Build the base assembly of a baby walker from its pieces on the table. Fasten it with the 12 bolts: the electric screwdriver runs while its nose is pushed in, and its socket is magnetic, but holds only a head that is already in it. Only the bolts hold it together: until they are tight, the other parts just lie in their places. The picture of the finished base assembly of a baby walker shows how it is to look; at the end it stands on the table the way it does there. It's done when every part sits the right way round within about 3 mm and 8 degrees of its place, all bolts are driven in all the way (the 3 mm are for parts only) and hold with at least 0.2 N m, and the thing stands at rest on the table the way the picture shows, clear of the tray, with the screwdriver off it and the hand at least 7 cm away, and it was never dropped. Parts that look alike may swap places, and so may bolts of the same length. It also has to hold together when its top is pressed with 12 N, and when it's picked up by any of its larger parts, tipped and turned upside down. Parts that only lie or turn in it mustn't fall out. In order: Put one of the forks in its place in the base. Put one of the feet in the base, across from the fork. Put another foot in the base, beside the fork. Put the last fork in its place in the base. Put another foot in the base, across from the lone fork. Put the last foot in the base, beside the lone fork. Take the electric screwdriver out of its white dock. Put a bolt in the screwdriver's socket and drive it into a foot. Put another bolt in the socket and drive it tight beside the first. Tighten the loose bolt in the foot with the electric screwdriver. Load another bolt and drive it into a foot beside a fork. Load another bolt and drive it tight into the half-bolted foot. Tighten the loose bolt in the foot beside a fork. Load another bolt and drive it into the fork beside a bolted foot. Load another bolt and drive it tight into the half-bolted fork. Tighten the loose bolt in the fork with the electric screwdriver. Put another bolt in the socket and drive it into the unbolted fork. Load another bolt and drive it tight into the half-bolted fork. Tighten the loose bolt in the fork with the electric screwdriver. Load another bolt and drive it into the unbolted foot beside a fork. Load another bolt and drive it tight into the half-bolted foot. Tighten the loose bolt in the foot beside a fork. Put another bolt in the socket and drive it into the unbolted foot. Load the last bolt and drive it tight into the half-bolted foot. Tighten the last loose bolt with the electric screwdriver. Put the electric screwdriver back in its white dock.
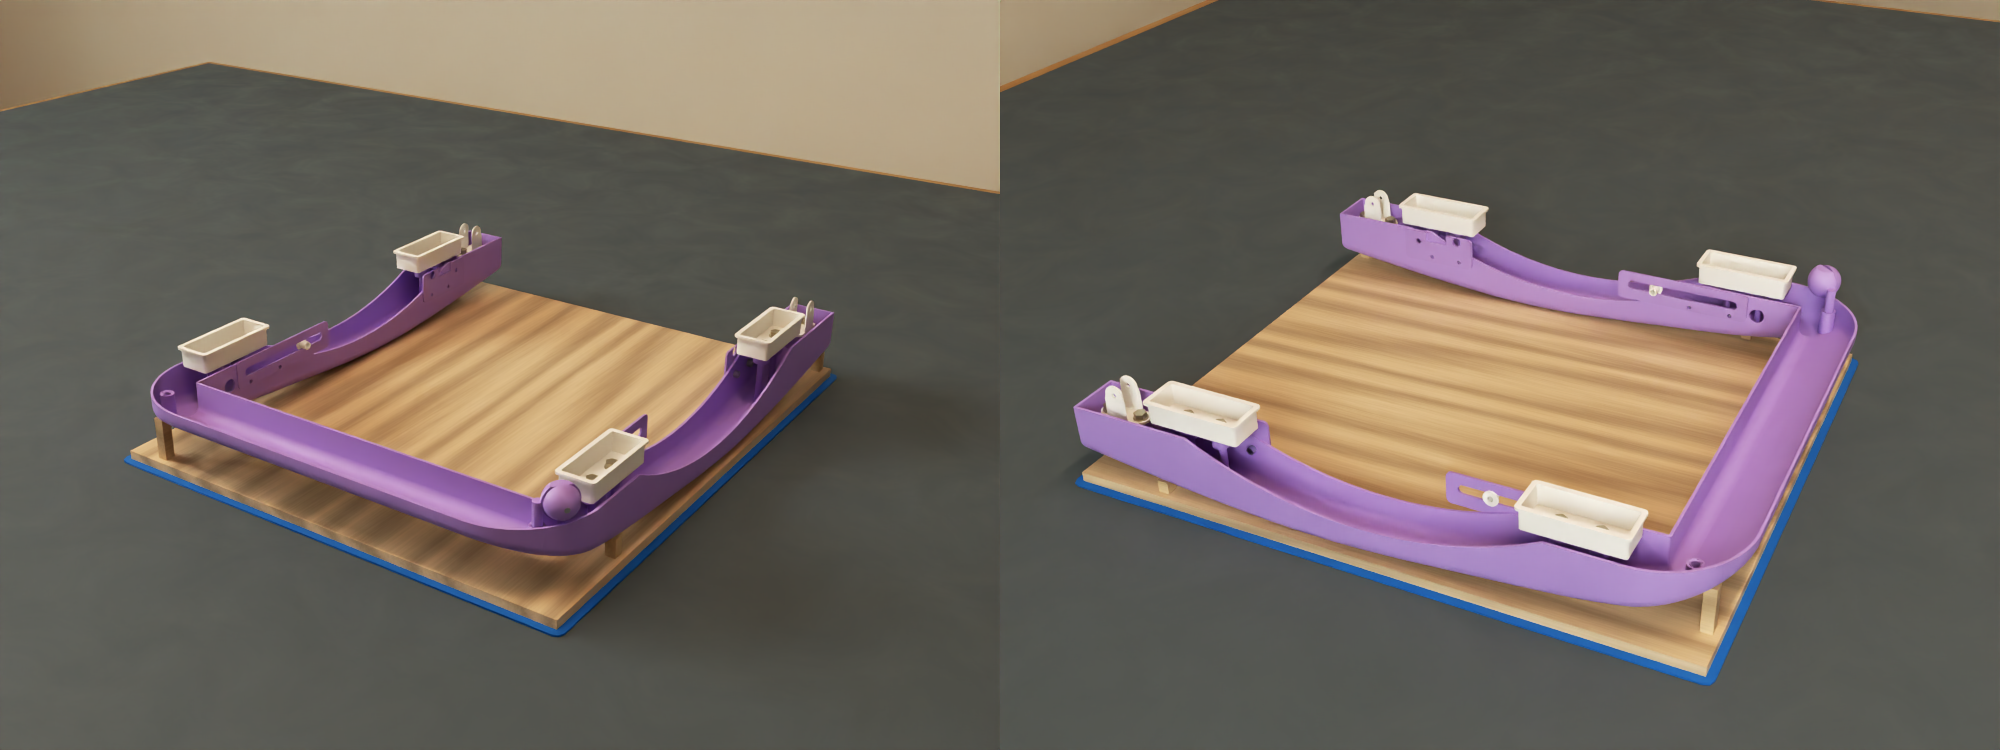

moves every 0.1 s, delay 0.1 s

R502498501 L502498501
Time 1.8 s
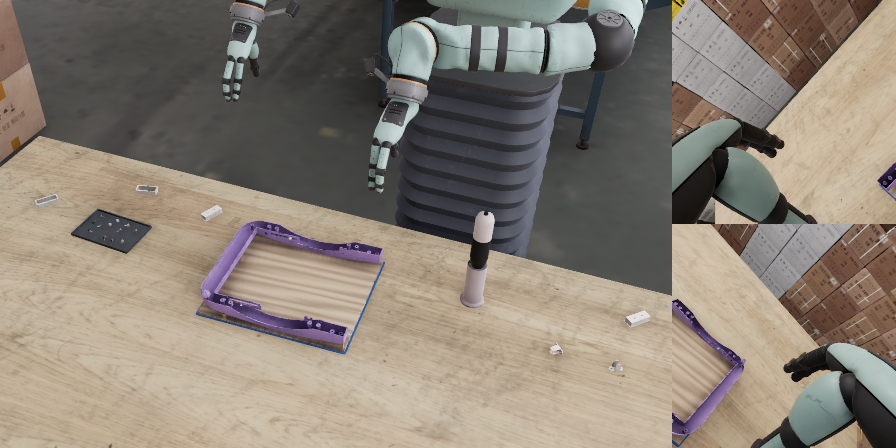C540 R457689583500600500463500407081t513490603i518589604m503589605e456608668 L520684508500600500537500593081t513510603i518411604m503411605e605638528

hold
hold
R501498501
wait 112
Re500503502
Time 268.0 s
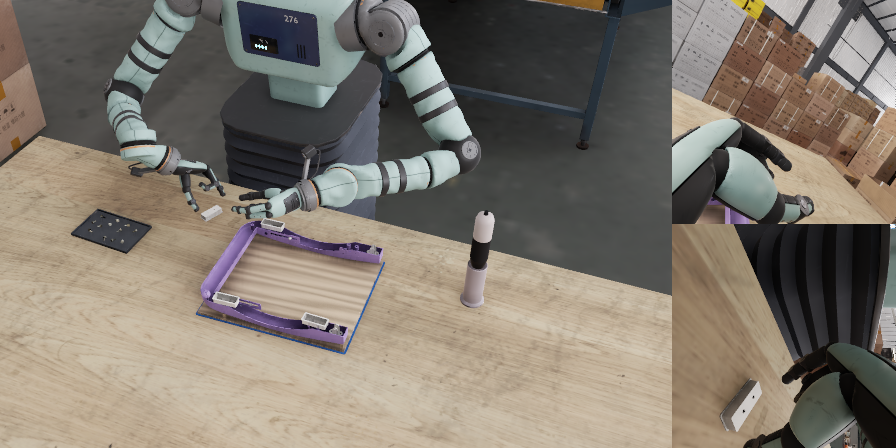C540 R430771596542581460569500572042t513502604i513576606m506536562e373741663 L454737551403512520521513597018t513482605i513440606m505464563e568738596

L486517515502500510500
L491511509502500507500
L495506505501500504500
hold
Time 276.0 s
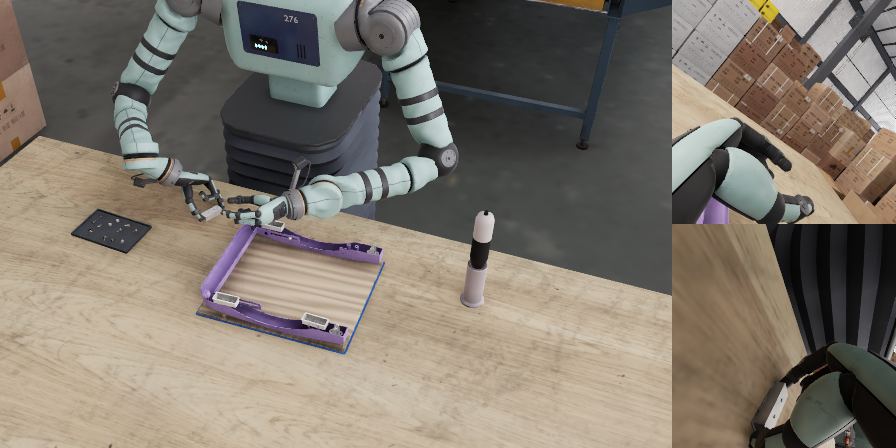C540 R430778596541581458571500570030t512510605i513569606m506537556e377744665 L448744557401500517517507598018t513482605i513440606m505464563e558749609

R501488501500501499500t500506499i500494499 L503495506508496492500
R501485499501502498500t500507500 L503494505508495492500
R501485497503503496500i500494500 L504494505508495492500
R501486494504505493500e501500495 L503494505508495492500
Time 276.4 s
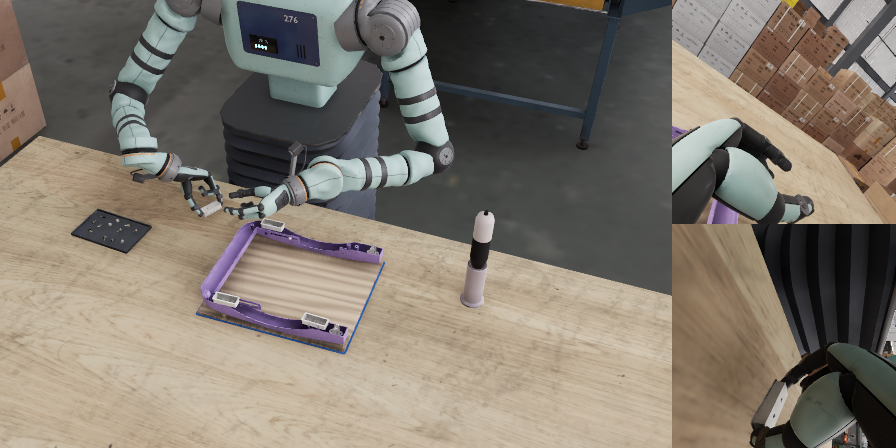C540 R430774596542581458572498569028t512511604i513567605m506538555e375743664 L449742558401510511510494599018t513482605i513440606m505464563e556751615

R501486491506507491500 L503495505508495493500e492505506
R502486488507509489500 L503495505507495493500
R503486486508509487500 L503495504506496493500
R503486486508510487500 L502496503505497495500
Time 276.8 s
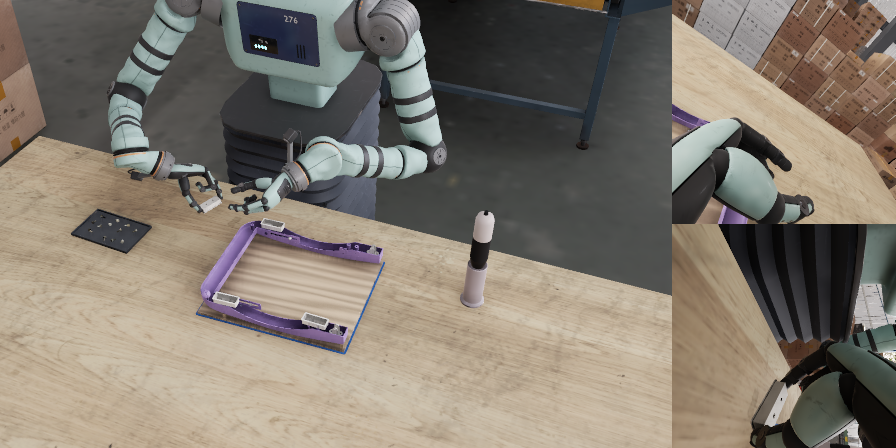C540 R431768592548578461578483561028t512512605i513567605m506538555e375743662 L451741560402520505501481598018t513482605i513440606m505464563e553754619

R503486487508510488500 L501497503503499497500
R503487487508510487500 L501497502502499498500
R503487486508510487500
R502487486508510487500 L500499501
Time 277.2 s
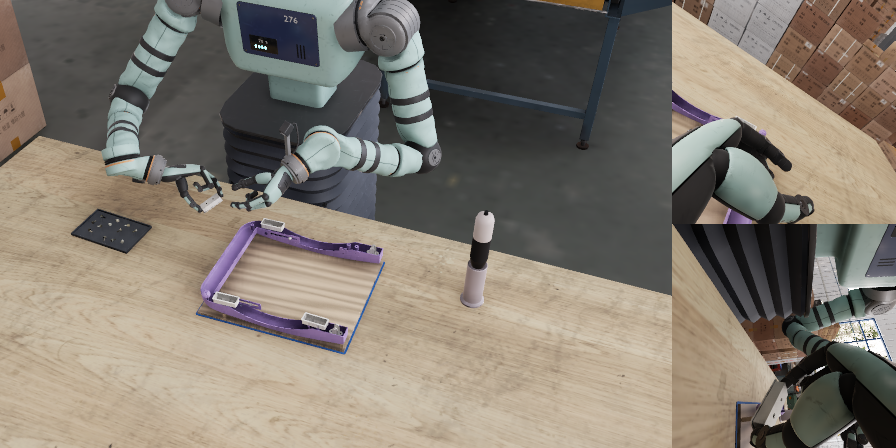C540 R432763585558573463580460545028t512512605i513567605m506538555e377744659 L451740561403526503497476597018t513482605i513440606m505464563e550754619

R502487486508510487500t500506499
R503487487508510487500
R504488488508510488500
R504488488509510488500
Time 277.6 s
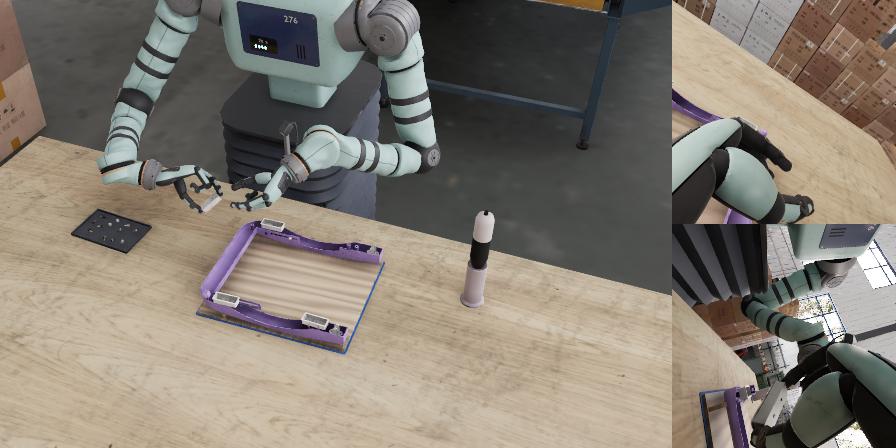C540 R433757579566565463575440527028t512512605i513567605m506538555e380745658 L451740561403526503497476597018t513482605i513440606m505464563e550754619

R504488488508510487500
R503487488508510487500
R502487488508511487500
R502487487508511487500
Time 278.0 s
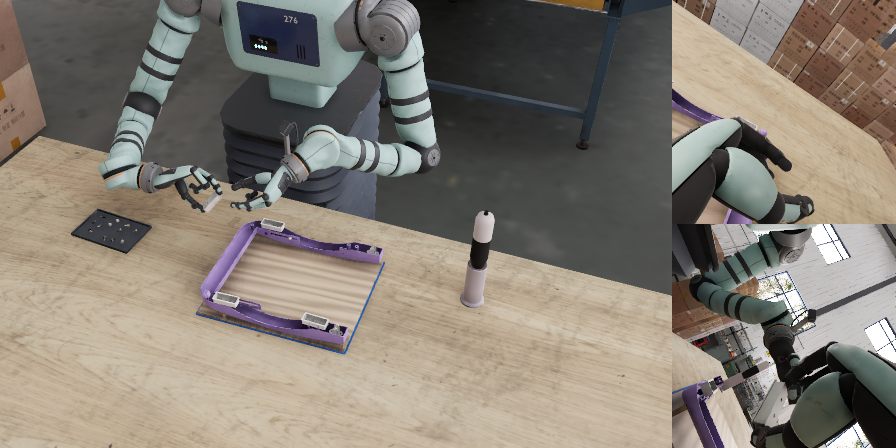C540 R435751572573556460562422504028t512512604i513567605m506538555e386748658 L451740561403526503497476597018t513482605i513440606m505464563e550754619

R502487487508510488500
R503488487508510488500
R503489489507509489500
R502490492506507490500
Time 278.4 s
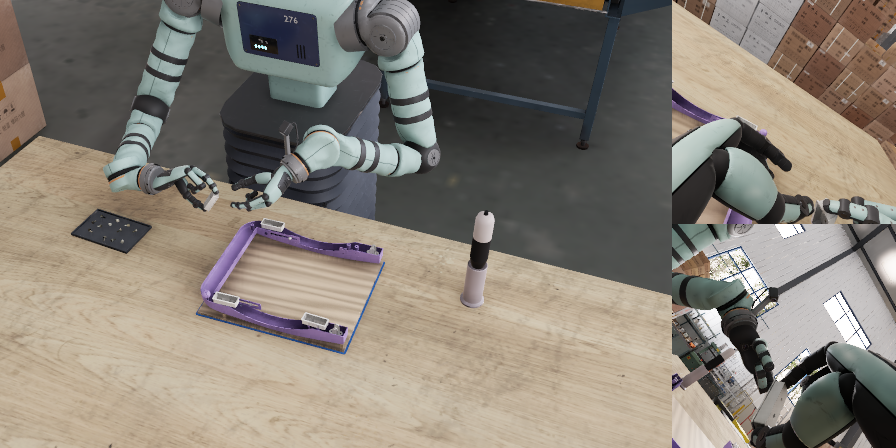C540 R436746567576548456548413487028t512512604i513567605m506538555e390750658 L451740561403526503497476597018t513482605i513440606m505464563e550754619

R502492494504505493500
R502495496502504496500
R501497499501502498500
hold
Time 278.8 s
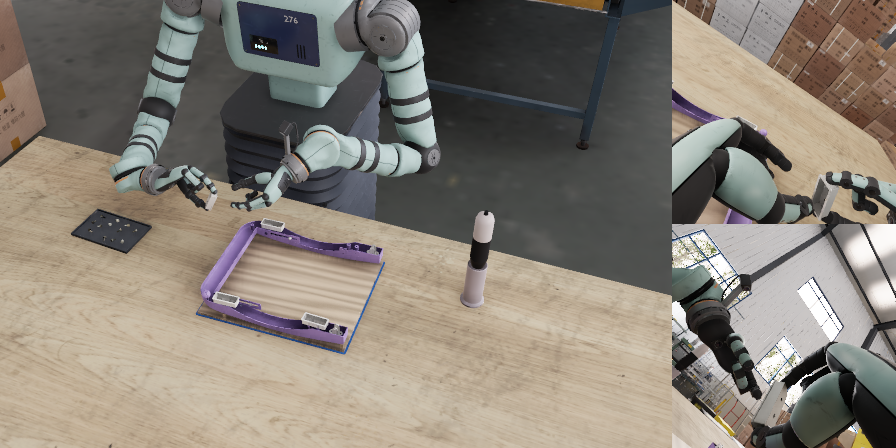C540 R436743563577543453537410477028t512512604i513567605m506538555e393751659 L451740561403526503497476597018t513482605i513440606m505464563e550754619

hold
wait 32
L499499501
L496500502
L491502502
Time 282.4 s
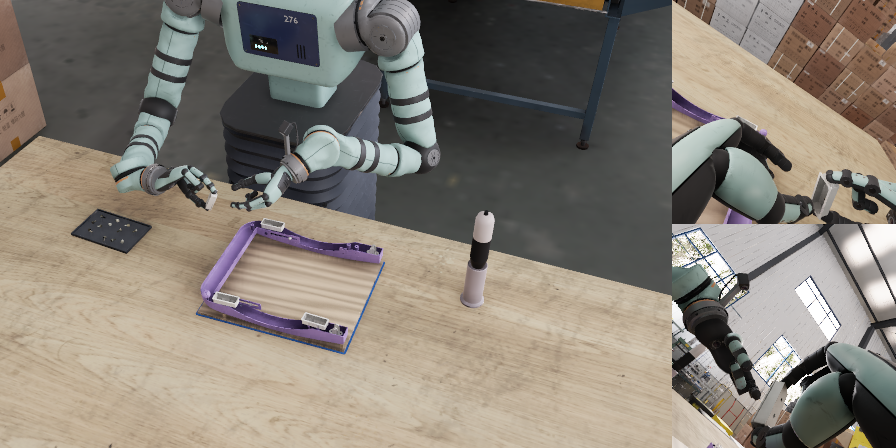C540 R437743563577543453536410477028t512512604i513567605m506538555e393752659 L451740561403526503497476597018t513482605i513440606m505464563e550755619

L487503502501500501500
L486503502
L486502502
L488501502
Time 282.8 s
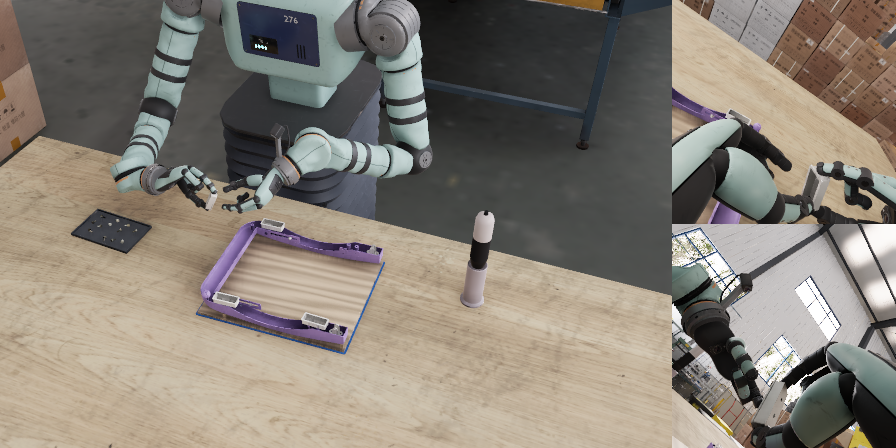C540 R437743563577543453536410477028t512512604i513567605m506538555e393752659 L446742561403525504497475597018t513482605i513440606m505464563e545756620

L491502502
L493501502
L495500501
L497499501
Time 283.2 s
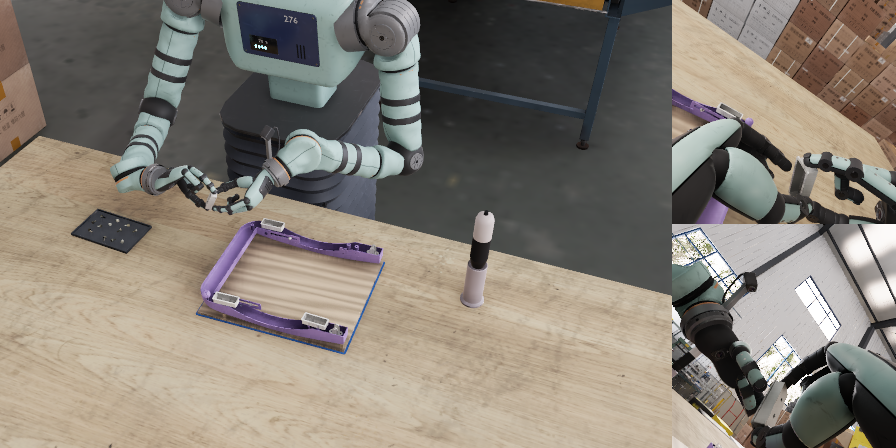C540 R437743563577543453536410477028t512512604i513567605m506538555e393752659 L441743562403525503497475597018t513482605i513440606m505464563e540757620

hold
hold
Lt500494500i500505500
Lt500492500i500506500
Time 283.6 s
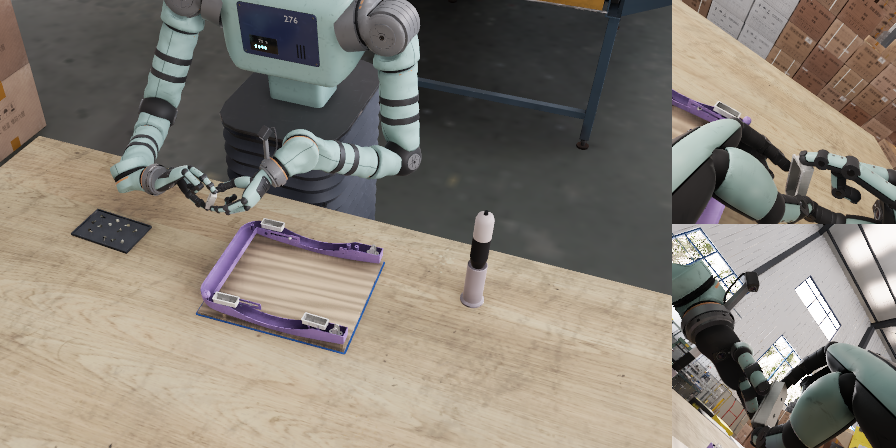C540 R437743563577543453536410477028t512512604i513567605m506538555e393752659 L440744562403525503497475597018t513482605i513440606m505464563e539757620

Li500506500
Lt500494500i500507500
Lt500499499i500503499
Lt501495498i501506498m500500499
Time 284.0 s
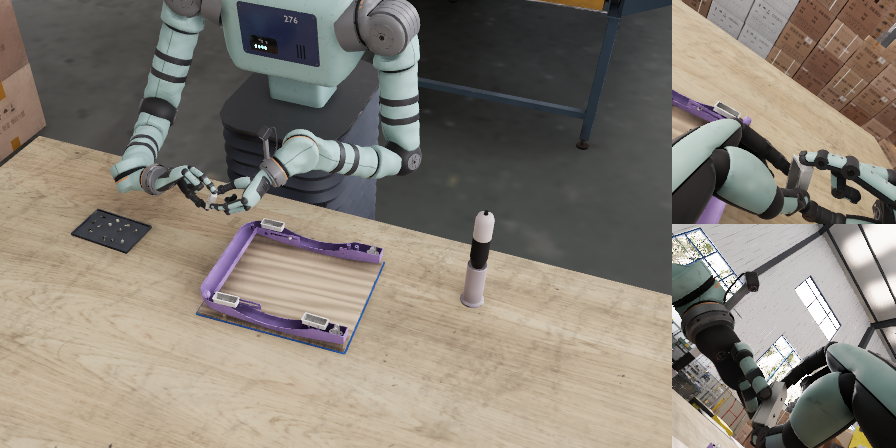C540 R437743563577543453536410477028t512512604i513567605m506538555e393752659 L440744562403525503497475597009t513476605i513445606m505464563e539757620

Lt501492498i501507498m500500497
hold
Lm500500497
Lt500493498m500500497
hold
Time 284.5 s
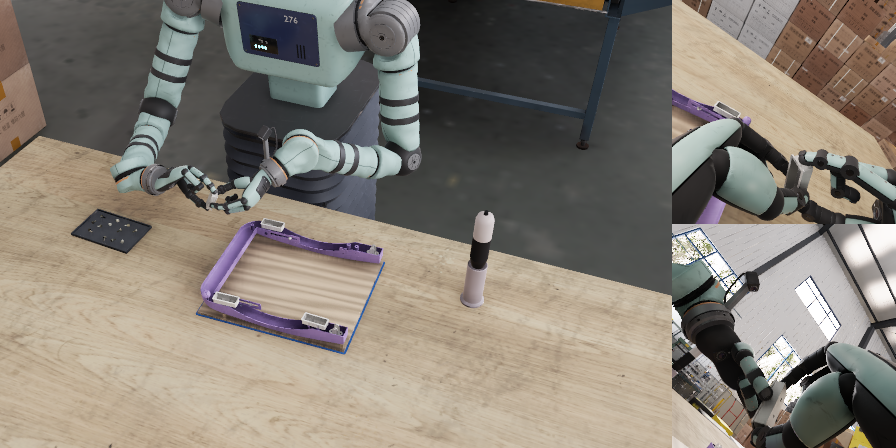C540 R437743563577543453536410477028t512512604i513567605m506538555e393752659 L440744562403525504497475597007t513475605i513447606m505464559e539757620

Lm500500497
hold
hold
Lm500499499
Lm500499499
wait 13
Rt500505500
Rt500502500i500498500
Rt500499500i500501500
Rt500499500
Rt500498500i500502500
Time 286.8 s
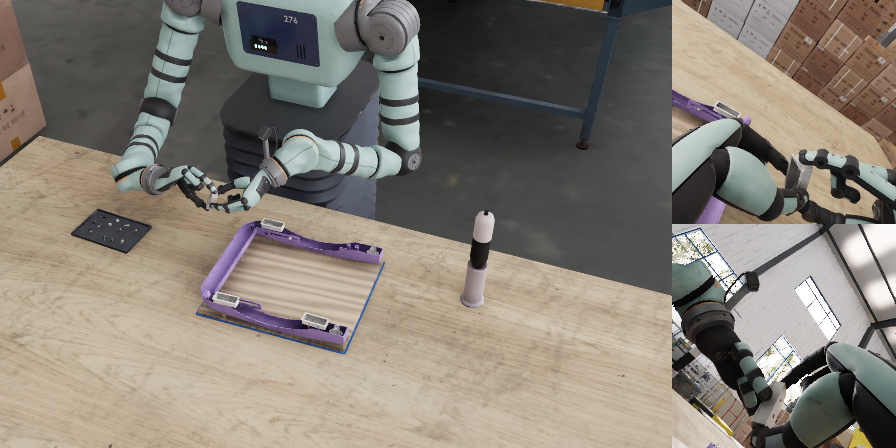C540 R437743563577543453536410477030t512511605i513568606m506538555e393752659 L440744562403525503497475597008t513475604i513447606m505463555e539757620

Rt500498500i500502500
Rt500496500i500504500
Rt500492500i500508500m500499504 Li501507498
Rm500500505
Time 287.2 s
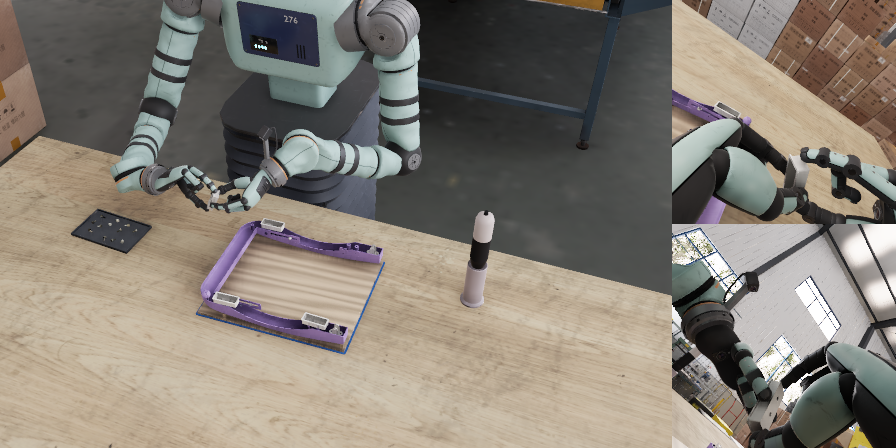C540 R437743563577543453536410477034t512508605i513571606m506537555e393752659 L440744562403525503497475597007t513474604i513447605m505463555e539757620

Ri500504500m500500505
Rm500500504
R499498501 L502498501
R497497503 L503497500
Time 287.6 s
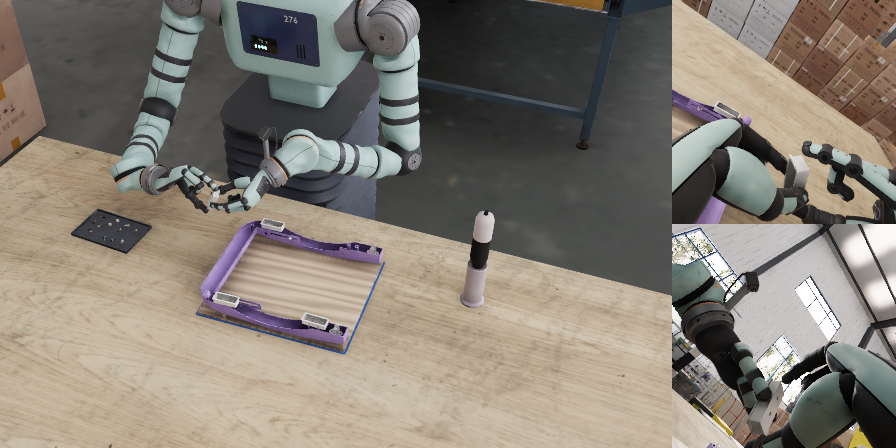C540 R436743563577543453536410477043t512502605i513577606m506537561e393752659 L441744562403525503497475597006t513474604i513448605m505463555e539757620

R494495505 L505497500
R490494507500501500500 L507497501
R486495510501502501500 L511497501499500497500
R483495513502503501500 L515497500498501494500
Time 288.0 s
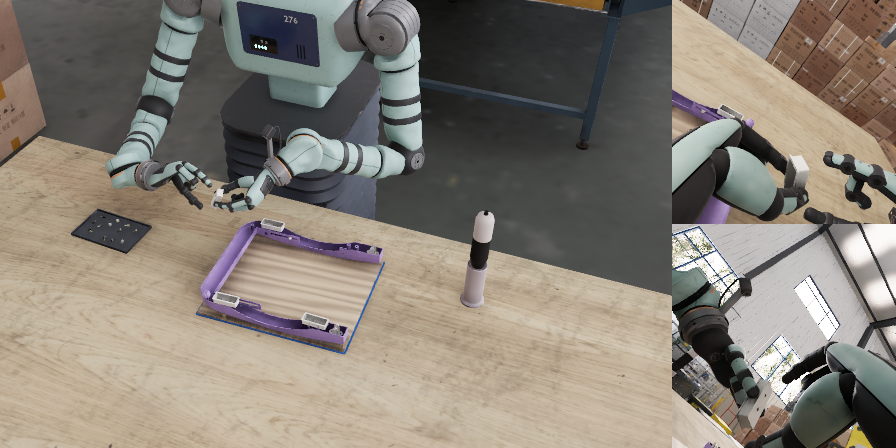C540 R433742565576543452536410476043t512501605i513577606m506537562e391751661 L443743562403525503497475597006t513474604i513448605m505463555e541757620

R481499516503505502500 L518496499497503490500e517493483
R480503518505507503500 L519496499497504486500
R479506519506508503500 L519497499497504484500
R479507520506509503500 L519497499496504483500
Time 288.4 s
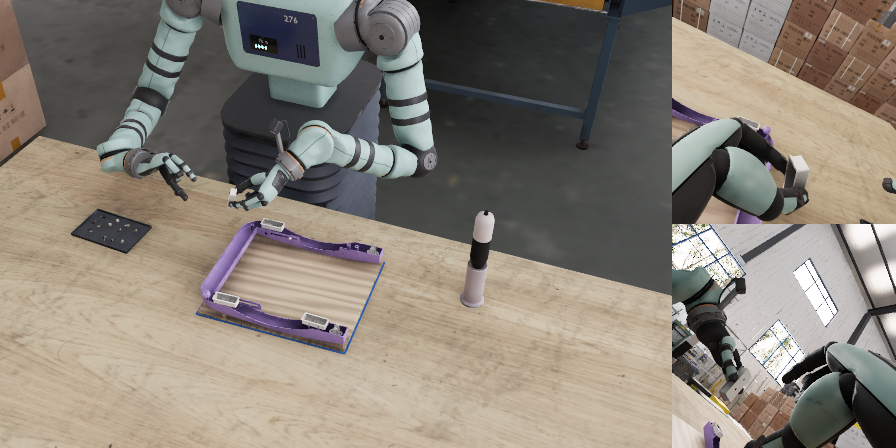C540 R424743572570549448537413467043t512501605i513577606m506537562e387751670 L451742561409542506497480598006t513474604i513448605m505463555e548754615

R479507521506509504500 L520496499496505483500
R479507521506509504500 L520497500496505483500
R479507521506509504500 L520499499496505483500
R480507520506509504500 L519500499496505483500e510488479
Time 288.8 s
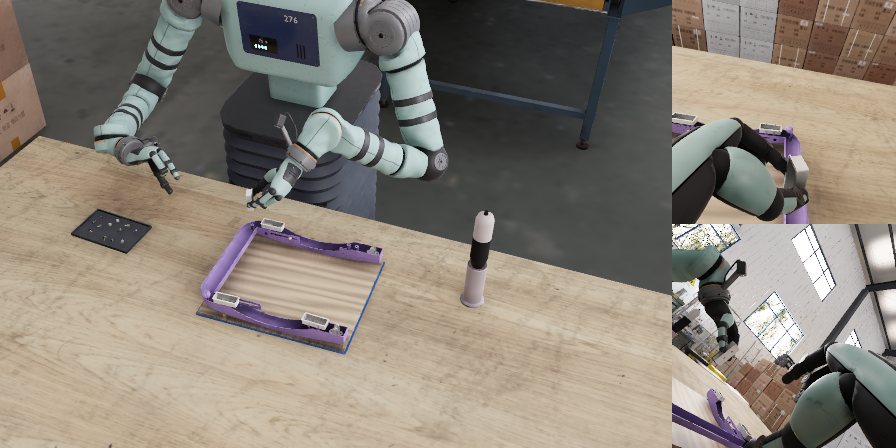C540 R414747581559558444536419454043t512501605i513577606m506537562e383749684 L460742561424564508499486599006t513474604i513448605m505463555e553750606

R480507519506509504500 L519501499496504482500
R479508519506509503500 L519503499496504482500
R481507518506509503500 L518503499496505482500
R485506515505508503500 L518502499496505483500
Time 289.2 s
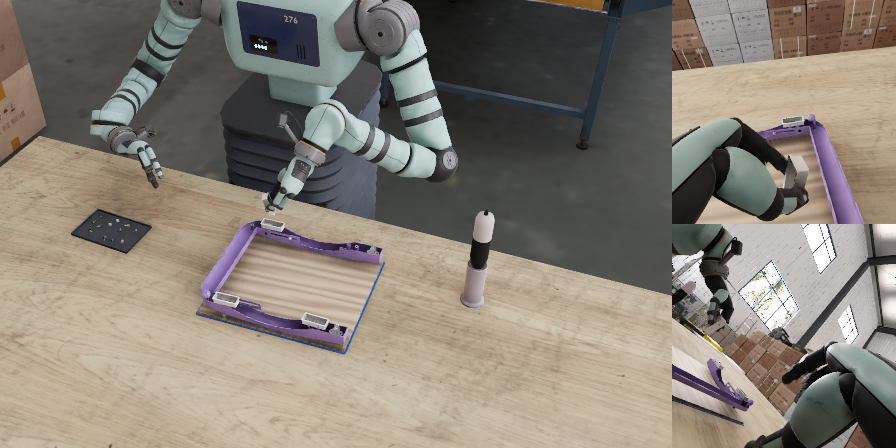C540 R404751590548566443533426442043t512501605i513577606m506537562e381745697 L469744560444582508503492600006t513474604i513448605m505463555e556745599

R489504511503505502500 L519503499496504483500
R494502507502503502500 L519504499496504482500
R497501504 L519504499496505482500
L519503500496505483500
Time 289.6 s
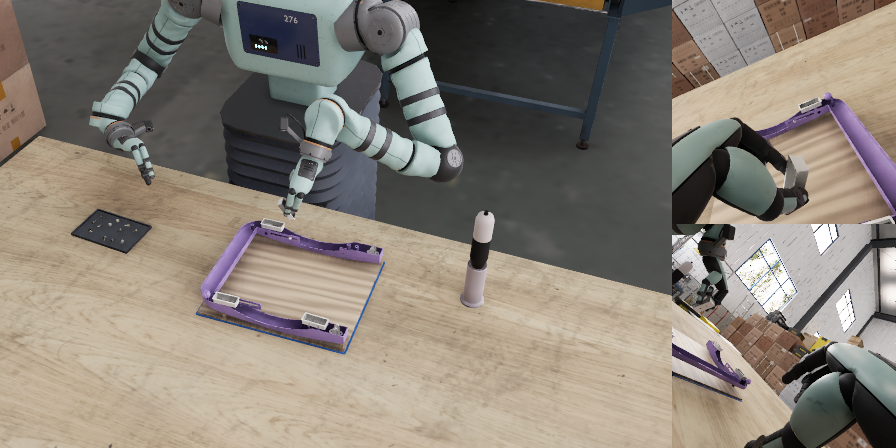C540 R399753594541571443531430436043t512501605i513577606m506537562e381742704 L478747559468595505509497600006t513474604i513448605m505463555e558741593

L519503501496504483500
L519503500496504482500
L519503500496505482500
L518504500496505483500
